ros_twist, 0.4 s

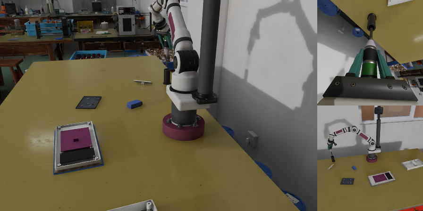R -80 -578 984, -36 -33 -87, 68 -74 0, 37. Camera 314 918 1303, -20 -89 -41, -97 22 0

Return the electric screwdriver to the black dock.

twist: {linear: {x: -0.008, y: -0.006, z: -0.167}, angular: {x: 0.01, y: -0.01, z: -0.03}}
gripper: {position: 0.000}
